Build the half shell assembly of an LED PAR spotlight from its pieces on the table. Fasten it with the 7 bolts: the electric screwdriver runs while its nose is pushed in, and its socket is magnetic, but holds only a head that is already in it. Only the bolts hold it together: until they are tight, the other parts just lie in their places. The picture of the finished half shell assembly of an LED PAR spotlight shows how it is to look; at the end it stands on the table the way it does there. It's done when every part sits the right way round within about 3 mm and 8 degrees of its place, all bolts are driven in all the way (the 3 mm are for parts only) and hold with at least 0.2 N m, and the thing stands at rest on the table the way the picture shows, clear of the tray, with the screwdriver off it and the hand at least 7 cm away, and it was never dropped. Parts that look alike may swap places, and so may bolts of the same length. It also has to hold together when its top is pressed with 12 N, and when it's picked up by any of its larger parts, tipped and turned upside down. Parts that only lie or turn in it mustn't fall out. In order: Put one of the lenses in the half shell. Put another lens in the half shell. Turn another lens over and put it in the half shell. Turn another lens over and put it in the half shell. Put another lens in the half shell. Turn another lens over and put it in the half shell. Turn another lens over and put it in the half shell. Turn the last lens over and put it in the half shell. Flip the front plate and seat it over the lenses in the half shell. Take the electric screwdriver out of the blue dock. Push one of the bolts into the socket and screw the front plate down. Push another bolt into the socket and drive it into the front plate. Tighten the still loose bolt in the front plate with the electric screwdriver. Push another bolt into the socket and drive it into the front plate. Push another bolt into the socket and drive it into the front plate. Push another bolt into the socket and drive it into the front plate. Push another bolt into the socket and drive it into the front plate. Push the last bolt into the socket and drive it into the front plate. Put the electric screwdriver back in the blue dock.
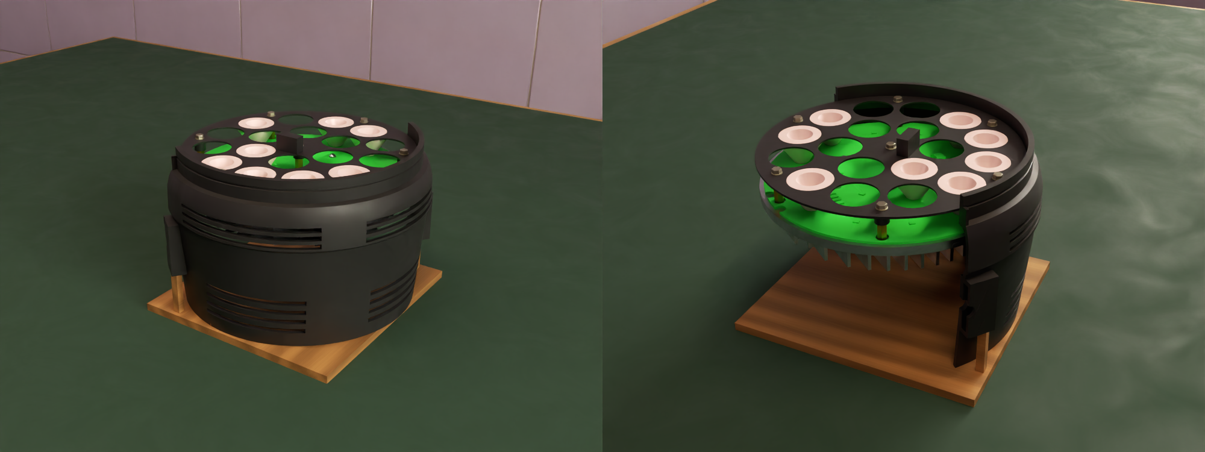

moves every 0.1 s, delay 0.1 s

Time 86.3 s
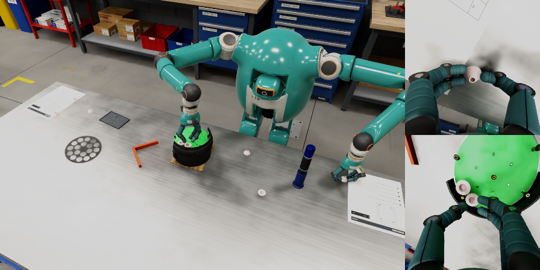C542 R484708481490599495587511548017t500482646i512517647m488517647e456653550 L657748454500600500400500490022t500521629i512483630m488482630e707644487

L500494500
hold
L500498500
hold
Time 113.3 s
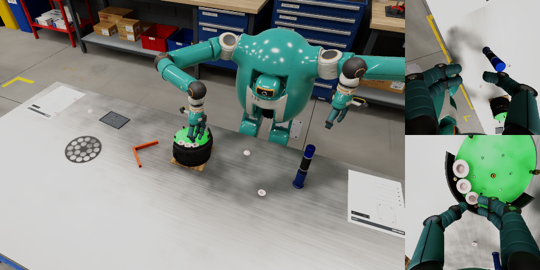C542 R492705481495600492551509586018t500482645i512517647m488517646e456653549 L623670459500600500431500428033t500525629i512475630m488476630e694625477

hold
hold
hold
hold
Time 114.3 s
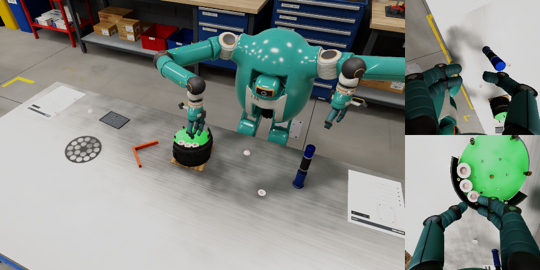C542 R489702482495600492551509586018t500482645i512517647m488517646e453652550 L621670460500600500431500428033t500525629i512475630m488476630e692625479

B498473500
B498473500
B499478501
B499487501
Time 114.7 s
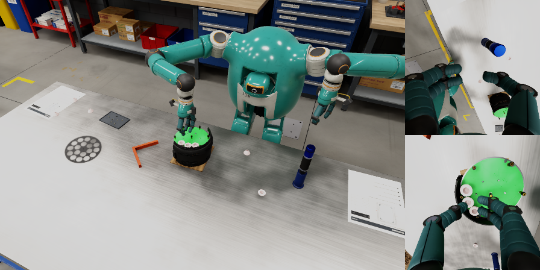C542 R479702488495600492551509586018t500482645i512517647m488517646e443652556 L611670466501600500431500428033t500525629i512475630m488476630e682625484

R501499499500500501500
R502499499
hold
hold
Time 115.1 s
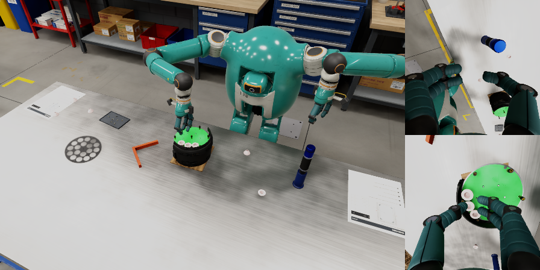C542 R479702488494600492551510586018t500482645i512517647m488517646e443652556 L611670466500600500431500428033t500525629i512475630m488476630e681625485

hold
hold
hold
hold
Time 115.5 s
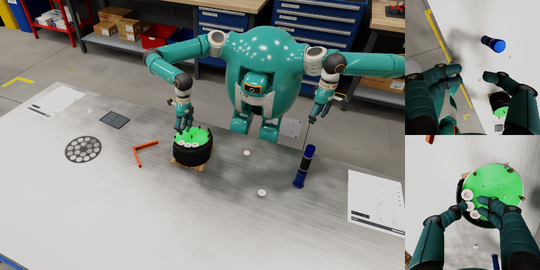C542 R478702488495600492551510586018t500482645i512517647m488517646e443652556 L610670466500600500431500428033t500525629i512475630m488476630e681625485

hold
hold
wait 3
L500497500
L499493501
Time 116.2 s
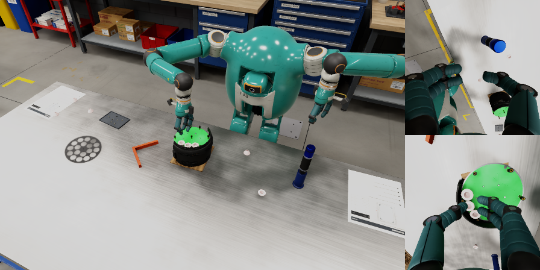C542 R478702488495600492551510586018t500482645i512517647m488517646e443652556 L610669466500600500431500428033t500525629i512475630m488476630e681625485

L496494503500502500500
L491499505500505500500
L483510509500509500500
L477521512500511500500
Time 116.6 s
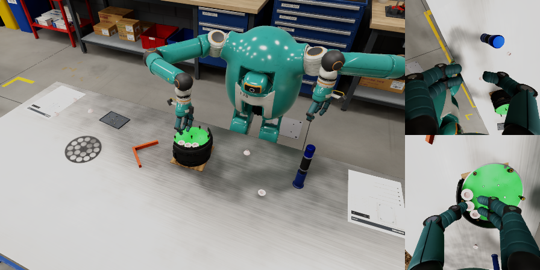C542 R478702488494600492551510586018t500482645i512517647m488517646e443652556 L606669468500600500426500433033t500525629i512475630m488476630e678625481

L473530515500513500500
L469536516500515500500
L468538516500516500500
L468539516500516501500
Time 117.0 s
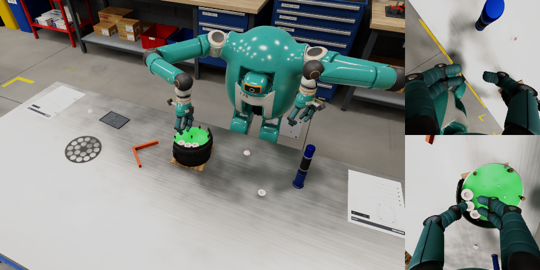C542 R478702488494600492551510586018t500482645i512517647m488517646e443652556 L593684475501600499413500450033t500525629i512475630m488476630e667633471

L469539517500516501500e467523479
L469539517500515500500
L469538517500515500500
L470539517500516501500
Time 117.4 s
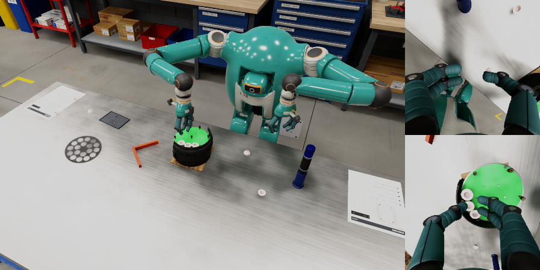C542 R478702488494600492551510586018t500482645i512517647m488517646e443652556 L581699481501600500405501469033t500525629i512475630m488476630e656641464

L469539517500516501500
L468539516500515501500
L468539517500515500500
L469538518500515500500
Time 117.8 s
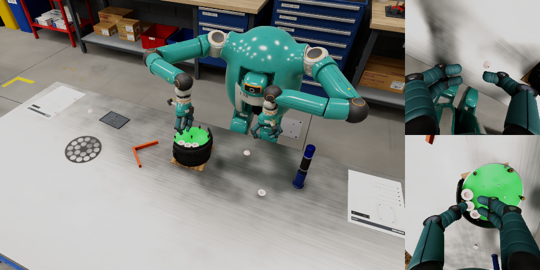C542 R478702488494600492551510586018t500482645i512517647m488517646e443652556 L566718489501600500400501495033t500525629i512475630m488476630e634658459

L471534516500514501500e465522502
L474530514500513501500
L480522510500510501500
L488515507500506501500
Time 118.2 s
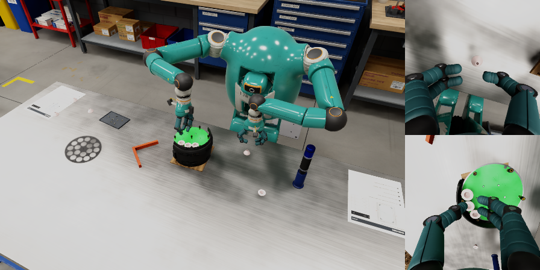C542 R478702488494600492551510586018t500482645i512517647m488517646e443652556 L555731495500600500401500513033t500525629i512475630m488476630e621667460

L494507503
hold
L500500500500500500500
hold
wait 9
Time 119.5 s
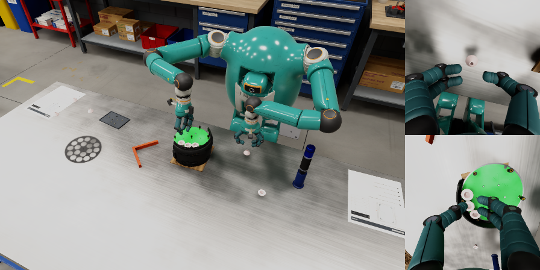C542 R478702488495600492551510586018t500482645i512517647m488517646e443652556 L553733496500600500401500516033t500525629i512475630m488476630e619668460

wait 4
L500502500
L500506500
L501512500
L501519500
L501524500
